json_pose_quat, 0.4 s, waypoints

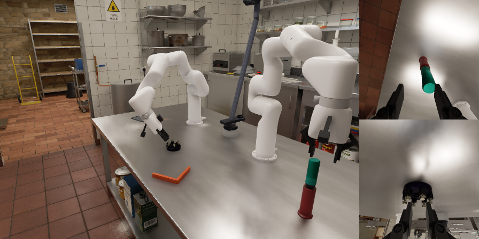R 461 -48 79, -51 29 -81, -46 -89 -3, 26. L 303 737 254, 0 0 -100, 34 -94 0, 56. Camera 1022 1076 584, -48 -82 -31, -86 51 -2
{"right": {"position": [0.461, -0.048, 0.079], "rotation": [0.086, -0.926, 0.219, 0.294], "gripper": 0.026}, "left": {"position": [0.303, 0.737, 0.254], "rotation": [0.001, 0.985, 0.174, 0.000], "gripper": 0.056}}

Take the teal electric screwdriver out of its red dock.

{"right": {"position": [0.455, -0.064, 0.067], "rotation": [0.146, -0.862, 0.369, 0.316]}}
